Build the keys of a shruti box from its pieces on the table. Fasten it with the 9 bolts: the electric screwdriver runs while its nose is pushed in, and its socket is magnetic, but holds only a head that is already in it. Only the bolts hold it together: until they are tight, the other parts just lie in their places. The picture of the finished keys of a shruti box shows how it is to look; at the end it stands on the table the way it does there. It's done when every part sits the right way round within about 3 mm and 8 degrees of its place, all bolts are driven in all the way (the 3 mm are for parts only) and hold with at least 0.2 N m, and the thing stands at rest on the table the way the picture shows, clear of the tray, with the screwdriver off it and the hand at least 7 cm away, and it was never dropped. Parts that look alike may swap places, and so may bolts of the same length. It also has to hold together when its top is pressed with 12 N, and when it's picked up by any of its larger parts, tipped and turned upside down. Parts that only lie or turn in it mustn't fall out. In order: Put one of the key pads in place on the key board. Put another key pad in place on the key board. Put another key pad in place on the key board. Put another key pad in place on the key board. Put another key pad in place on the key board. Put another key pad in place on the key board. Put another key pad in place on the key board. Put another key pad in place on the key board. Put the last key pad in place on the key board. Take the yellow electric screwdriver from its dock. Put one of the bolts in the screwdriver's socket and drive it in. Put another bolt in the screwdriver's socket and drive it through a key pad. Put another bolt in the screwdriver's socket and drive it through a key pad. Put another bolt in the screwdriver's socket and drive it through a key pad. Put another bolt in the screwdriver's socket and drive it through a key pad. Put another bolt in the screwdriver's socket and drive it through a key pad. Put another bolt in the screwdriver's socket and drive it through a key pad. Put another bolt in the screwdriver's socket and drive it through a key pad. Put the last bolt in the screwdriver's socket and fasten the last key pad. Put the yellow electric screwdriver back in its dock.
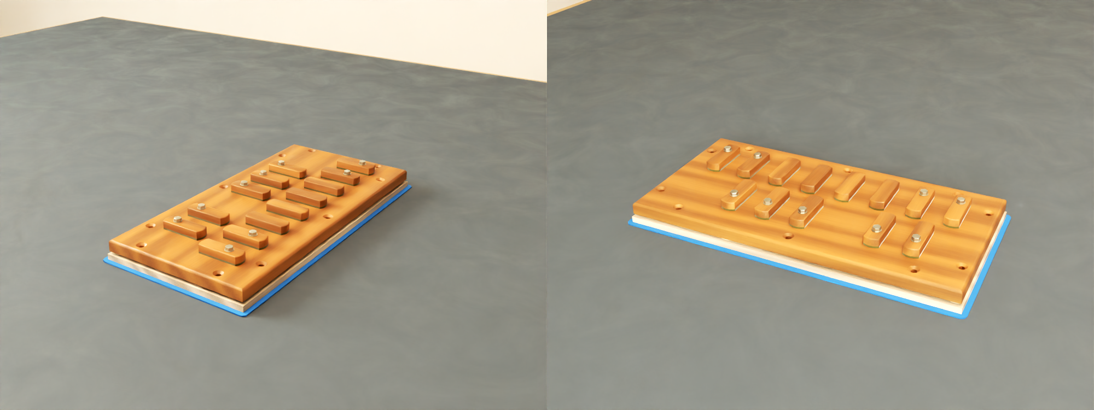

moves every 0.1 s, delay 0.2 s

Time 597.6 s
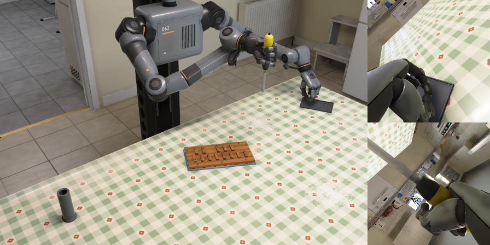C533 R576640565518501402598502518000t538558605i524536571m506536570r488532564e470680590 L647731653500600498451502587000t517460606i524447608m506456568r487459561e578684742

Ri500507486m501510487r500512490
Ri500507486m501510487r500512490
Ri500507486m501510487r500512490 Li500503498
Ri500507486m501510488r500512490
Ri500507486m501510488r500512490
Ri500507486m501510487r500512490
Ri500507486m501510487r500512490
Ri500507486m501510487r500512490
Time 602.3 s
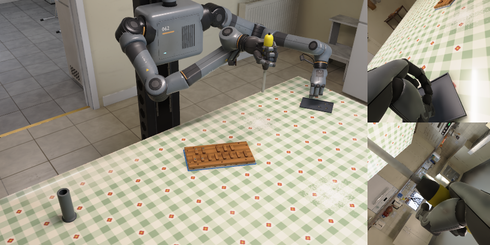C533 R576640565518501402598502518000t538558605i524536571m506536570r488532564e470680590 L654728652499600499535502594000t518460607i524447608m506456568r487459561e594674724

Ri500507486m501510487r500512490 L506518500500516500500
Ri500507486m501510487r500512490 L503518500500508500500
Ri500507486m501510488r500512490 L501513500i500502498
Ri500507486m501510488r500512490 L500507500501500499500t500499500i500501500
Ri500507486m501510487r500512490 Lt500501500i500499500
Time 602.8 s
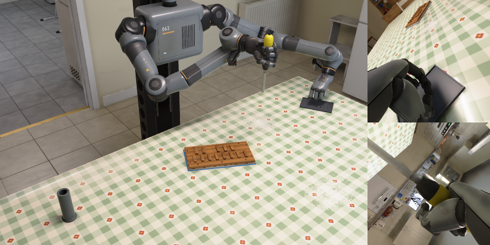C533 R576640565518501402598502518000t538558605i524536571m506536570r488532564e470680590 L657735651498600499563502577000t517460607i524447608m506456568r487459561e598674710

Ri500507486m501510487r500512490 Lt500502500i500498500
Ri500507486m501510487r500512490 Lt500503500i500497500
Ri500507486m501510487r500512490 Lt500504500i500496500m500500501r500500501
Ri500507486m501510487r500512490 Lt500506500i500495500m500500503r500501503
Ri500507486m501510487r500512490 Lt500505501i500496501m500500505r500501504
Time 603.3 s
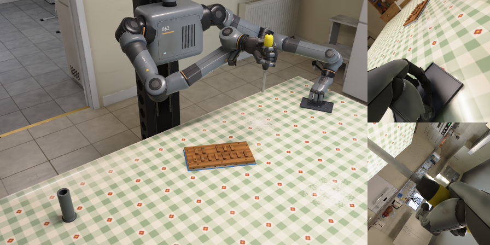C533 R576640565518501402598502518000t538558605i524536571m506536570r488532564e470680590 L657736651499600499563501578000t517462607i525445608m506456568r487459561e598674710

Ri500507486m501510487r500512490 Li500497501m500500505r500501504
Ri500507486m501510487r500512490 Lr500500503
Ri500507486m501510487r500512490 L499499501m500500502
Ri500507486m501510487r500512490 L499496501
Ri500507486m501510487r500512490 L499493501r500500501
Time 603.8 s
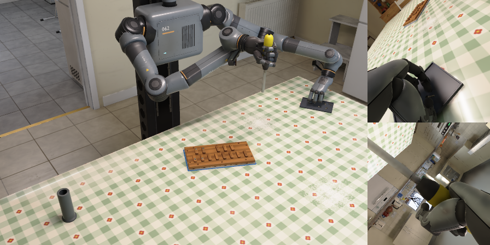C533 R576640565518501402598502518000t538558605i524536571m506536570r488532564e470680590 L657736651499600499563501578002t517467608i525440609m506456574r487460566e598674711

Ri500507486m501510488r500512490 L500490500
Ri500507486m501510488r500512490 L500490500
Ri500507486m501510487r500512490
Ri500507486m501510487r500512490
Ri500507486m501510487r500512490
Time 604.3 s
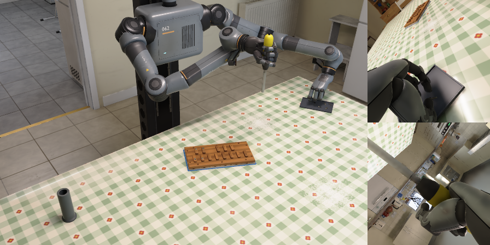C533 R576640565518501402598502518000t538558605i524536571m506536570r488532564e470680590 L657732652499600499563501578002t517467608i525440609m506456575r487460567e598673712

Ri500507486m501510487r500512491
Ri500507486m501510487r500512491
Ri500507486m501510487r500512490
Ri500507486m501510487r500511490
Ri500507486m501510487r500511490
Ri500507486m501510487r500511490
Ri500507486m501510487r500511490
Ri500507486m501510487r500511490
Ri500507486m501510487r500512490
Ri500507486m501510487r500512490
Ri500507486m501510487r500512490
Ri500507486m501510487r500511490
Ri500507486m501510487r500511490
Ri500507486m501510487r500511490
Ri500507486m501510487r500512490
Ri500507486m501510487r500512490
Ri500507486m501510487r500512490
Ri500507486m501510487r500512490
Ri500507486m501510487r500512490
Ri500507486m501510487r500512490
Ri500507486m501510487r500512490
Ri500507486m501510487r500512490
Ri500507486m501510488r500512490
Ri500507486m501510488r500512490
Ri500507486m501510487r500512490
Ri500507486m501510487r500512490
Ri500507486m501510487r500512490
Ri500507486m501510487r500512490
Ri500507486m501510487r500512490
Ri500507486m501510487r500512490
Ri500507486m501510487r500512490
Ri500507486m501510487r500512490
Ri500507486m501510487r500512490
Ri500507486m501510487r500512490 L499498500500499500500
Ri500507486m501510487r500512490 L499493500500494500500
Ri500507486m501510487r500512490 L500488500500487500500
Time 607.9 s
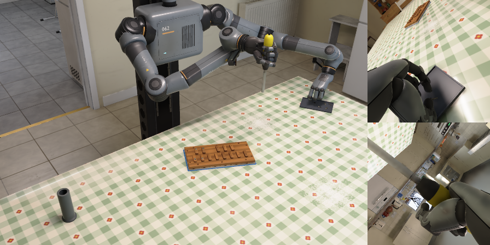C533 R576640565518501402598502518000t538558605i524536571m506536570r488532564e470680590 L657732652499600499563501578002t517467608i525440609m506456575r487460567e598673712

Ri500507486m501510487r500512490 L500491501500479500500
Ri500507486m501510487r500512490 L499496502500472500500
Ri500507486m501510487r500512490 L499499502500469500500
Ri500507486m501510487r500512490 L499500501499470500500
Ri500507486m501510488r500512490 L499500501499470500500
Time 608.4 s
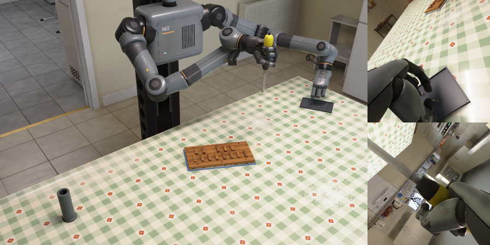C533 R576640565518501402598502518000t538558605i524536571m506536570r488532564e470680590 L657729653499600500526501597002t517467608i525440609m506456575r487460567e593675726

Ri500507486m501510488r500512490 L499500501500469500500
Ri500507486m501510487r500512490 L498500501500469499500
Ri500507486m501510487r500512490 L498500501499469499500
Ri500507486m501510487r500512490 L498500501499470500500
Ri500507486m501510487r500512490 L499500501500470500500t500499500i500501500
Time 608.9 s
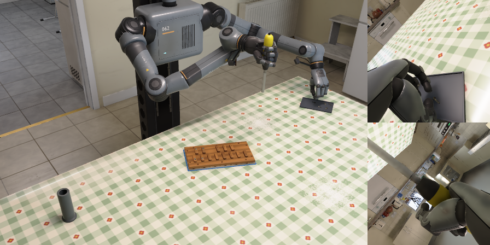C533 R576640565518501402598502518000t538558605i524536571m506536570r488532564e470680590 L656729654500600499469501595002t517467608i525440609m506456575r487460567e585677738

Ri500507486m501510487r500512490 L499501500500469500500
Ri500507486m501510487r500512490 L499500501500469500500
Ri500507486m501510487r500512490 L498500501500469500500
Ri500507486m501510487r500512490 L499500501500469500500
Ri500507486m501510487r500512490 L499500501500469499500
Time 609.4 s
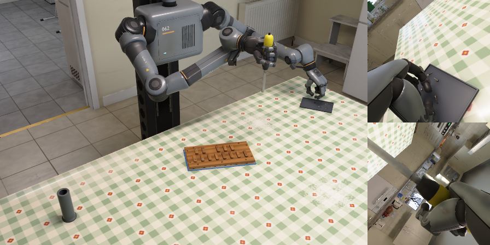C533 R576640565518501402598502518000t538558605i524536571m506536570r488532564e470680590 L654729655500600498423501564001t517466608i525441609m506456575r487460567e579684740

Ri500507486m501510487r500512490 L499500501501469499500
Ri500507486m501510487r500512490 L499501501501469500500
Ri500507486m501510487r500512490 L499500501500470500500
Ri500507486m501510487r500512490 L499501501500470500500
Ri500507486m501510487r500512490 L499501501501469501500
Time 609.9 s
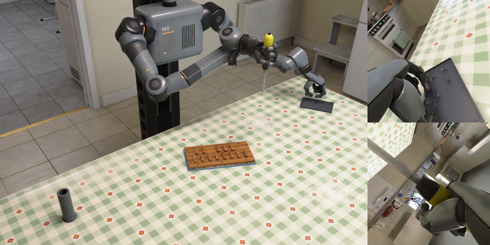C533 R576640565518501402598502518000t538558605i524536571m506536570r488532564e470680591 L653729656502600498401502512001t517466608i525441609m506456575r487460567e576693731

Ri500507486m501510487r500512490 L499501500501469501500
Ri500507486m501510487r500512490 L499500500501469500500
Ri500507486m501510487r500512490 L499500501501469500500t501498499i500503499m500500499r500500499e505505470
Ri500507486m501510487r500512490 L499501501501471501500t501495498i500505498m500500497r500500497
Ri500508486m501510488r500512490 L499506501501477501500t500499500i500501500m500500501r500499500
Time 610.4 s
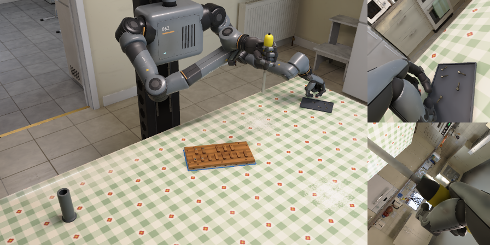C533 R576640565518501402598502518000t538558605i524536571m506536570r488532564e470680591 L652729656502600499411501455001t517466608i525441609m506456574r487460567e576699715

Ri500508486m501510488r500512490 L499510501501485500500i500498501m500500501r500500501
Ri500507486m501510487r500512490 L498508501501493500500t499502501m500500502
Ri500507486m501510487r500512490 L499503500500498500500
Ri500507486m501510487r500512490 Lt500501500
Ri500507486m501510487r500512490
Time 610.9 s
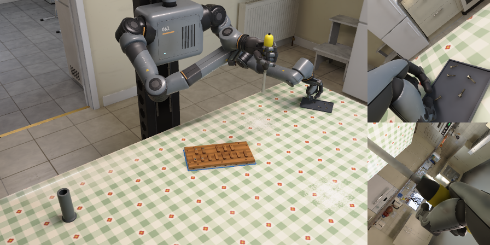C533 R576640565518501402598502518000t538558605i524536571m506536570r488532564e470680590 L651733656502600500424501435000t517465608i525442609m506456575r487460567e577700707

Ri500507486m501510487r500512490
Ri500507486m501510487r500512490
Ri500507486m501510487r500512490
Ri500507486m501510487r500512490
Ri500508486m501510487r500512490
Ri500508486m501510487r500512490
Ri500507486m501510487r500512490
Ri500507486m501510487r500512490
Ri500507486m501510487r500512490
Ri500507486m501510487r500512490
Ri500507486m501510487r500512490
Ri500507486m501510487r500512490
Ri500508486m501510487r500512490
Ri500508486m501510487r500512490
Ri500507486m501510487r500512490
Ri500507486m501510487r500512490
Ri500507486m501510488r500512490
Ri500507486m501510488r500512490
Ri500507486m501510487r500512490
Ri500507486m501510487r500512490
Ri500507486m501510487r500512490
Ri500507486m501510487r500512490
Ri500507486m501510487r500512490
Ri500508486m501510487r500512490
Ri500508486m501510487r500512490
Ri500507486m501510487r500512490
Ri500507486m501510487r500512490
Ri500507486m501510487r500512490
Ri500507486m501510487r500512490
Ri500507486m501510487r500512490
Ri500508486m501510487r500512490
Ri500508486m501510487r500512490
Ri500507486m501510487r500512490
Ri500507486m501510487r500512490
Ri500507486m501510487r500512490
Ri500507486m501510487r500512490
Ri500507486m501510487r500512490
Ri500508486m501510488r500512490
Ri500508486m501510488r500512490 L500501500
Ri500507486m501510487r500512490 L500503499
Ri500507486m501510487r500512490 L500505499
Ri500507486m501510487r500512490 L500505499
Ri500507486m501510487r500512490 L500505499
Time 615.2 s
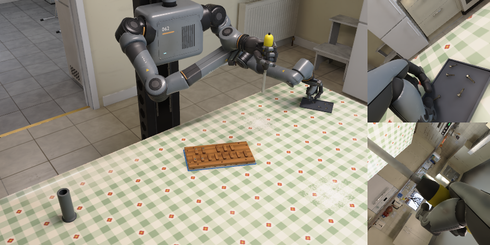C533 R576640565518501402598502518000t538558605i524536571m506536570r488532564e470680590 L652734655501600500424501435000t517465607i525442609m506456575r487460567e576700707

Ri500507486m501510487r500512490 L500504499
Ri500507486m501510487r500512490 L500504500
Ri500507486m501510487r500512490 L500505501
Ri500508486m501510487r500512490 L500506501
Ri500508486m501510487r500512490 L500505501
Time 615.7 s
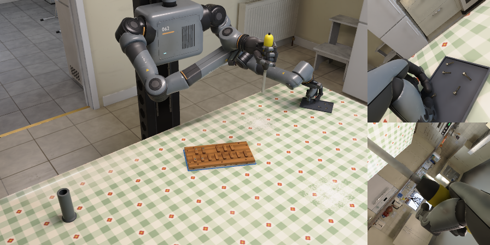C533 R576640565518501402598502518000t538558605i524536571m506536570r488532564e470680590 L652736655501600500424501435000t517465607i525442609m506456575r487460567e576700707

Ri500507486m501510487r500512490 L499499501
Ri500507486m501510487r500512490
Ri500507486m501510487r500512490
Ri500507486m501510487r500512490
Ri500507486m501510487r500512490
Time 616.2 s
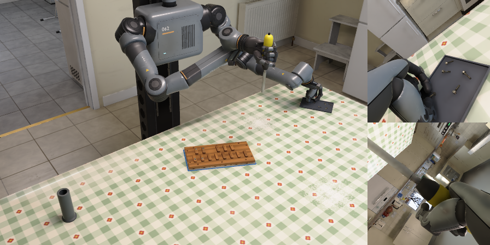C533 R576640565518501402598502518000t538558605i524536571m506536570r488532564e470680590 L652737655502600500424501435000t517465607i525442609m506456575r487460567e576700707

Ri500507486m501510487r500512490 L500500500
Ri500508486m501510487r500512490
Ri500508486m501510487r500512490
Ri500507486m501510487r500512490
Ri500507486m501510487r500512490
Ri500507486m501510488r500512490
Ri500507486m501510488r500512490
Ri500507486m501510487r500512490
Ri500507486m501510487r500512490
Ri500507486m501510487r500512490
Ri500507486m501510487r500512490
Ri500508486m501510487r500512490
Ri500508486m501510487r500512490 L501500500
Ri500507486m501510487r500512490 L501501500
Ri500507486m501510487r500512490 L500503500
Ri500507486m501510487r500512490
Ri500507486m501510487r500512490
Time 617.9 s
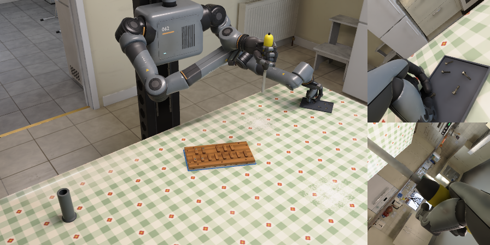C533 R576640565518501402598502518000t538558605i524536571m506536570r488532564e470680590 L652737655502600500424501435000t517465607i525442609m506456575r487460567e576700707

Ri500507486m501510487r500512490 Lt500499500i500501500
Ri500508486m501510487r500512490 Lt500498499i500502499r500500499
Ri500508486m501510487r500512490 Lt501495498i500505498m500500497r500500497
Ri500507486m501510487r500512490 Lt501493497i500506497
Ri500507486m501510487r500512490 Lm500500497r500500497
Ri500507486m501510487r500512490 Lt500495499i499504499m500500497r500500497
Ri500507486m501510487r500512490 Lm500500497r500500497
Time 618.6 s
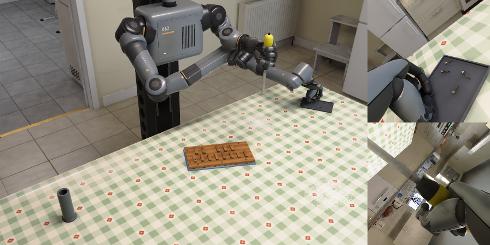C533 R576640565518501402598502518000t538558605i524536571m506536570r488532564e470680590 L652738655502600500424501435000t518461605i525447607m506456572r487460564e576700707

Ri500507486m501510487r500512490 Lt500500501i500501500m500500497r500500497
Ri500508486m501510488r500512490 Lm500500497r500499498
Ri500508486m501510488r500512490
Ri500507486m501510487r500512490 Lt501499501i500502500m500500499r500499500
Ri500507486m501510487r500512490 L500499500m500500501
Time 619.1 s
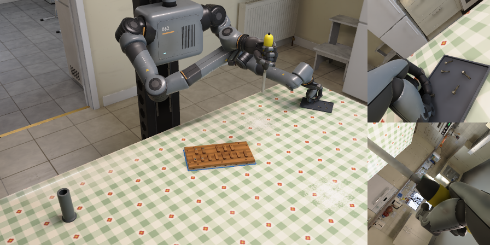C533 R576640565518501402598502518000t538558605i524537571m506536570r488532564e470680590 L652738655502600500424501435000t517460605i525447607m506456568r487459560e576700707

Ri500507486m501510487r500512490 L500498500r500500501
Ri500507486m501510487r500512490 L500496500
Ri500507486m501510487r500512490 L500493500t501498499i500503498
Ri500507486m501510487r500512490 L500490501
Ri500507486m501510487r500512490 L500489501
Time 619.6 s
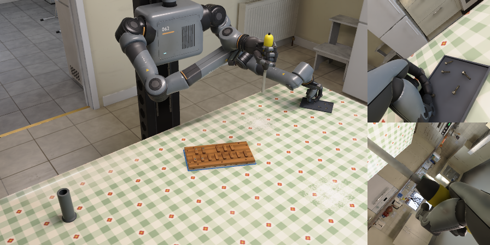C533 R576640565518501402598502518000t538558605i524536571m506536570r488532564e470680590 L652736655501600500424501435000t518460607i524447608m506456568r487459561e576700707

Ri500508486m501510487r500512490 L500489500
Ri500508486m501510487r500512490 L500489500
Ri500507486m501510487r500512490 L500492500
Ri500507486m501510487r500512490
Ri500507486m501510487r500512490 Lt500498500
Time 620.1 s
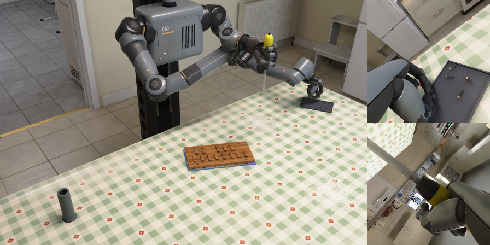C533 R576640565518501402598502518000t538558605i524537571m506536570r488532564e470680590 L652731655502600500424501435000t518459606i524447608m506456568r487459561e577699706

Ri500507486m501510487r500512490 L499500500
Ri500507486m501510487r500512490
Ri500508486m501510487r500512490
Ri500508486m501510487r500512490 Li500503498
Ri500507486m501510487r500512490
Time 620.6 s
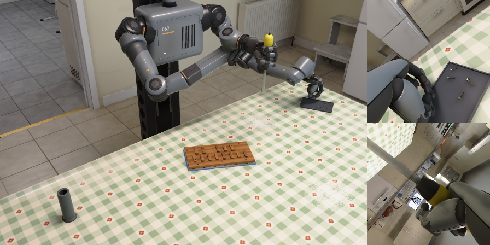C533 R576640565518501402598502518000t538558605i524537571m506536570r488532564e470680590 L652731655501600500424501435000t517459606i524447608m506456568r487459561e577699706

Ri500507486m501510487r500512490
Ri500507486m501510488r500512490
Ri500507486m501510488r500512490
Ri500507486m501510487r500512490
Ri500507486m501510487r500512490
Ri500507486m501510487r500512490
Ri500508486m501510487r500512490
Ri500508486m501510487r500512490
Ri500507486m501510487r500512490
Ri500507486m501510487r500512490
Ri500507486m501510487r500512490 Lt501499500
Ri500507486m501510487r500512490
Ri500507486m501510487r500512490 Li500504498
Ri500508486m501510487r500512490
Ri500508486m501510487r500512490
Ri500507486m501510487r500512490
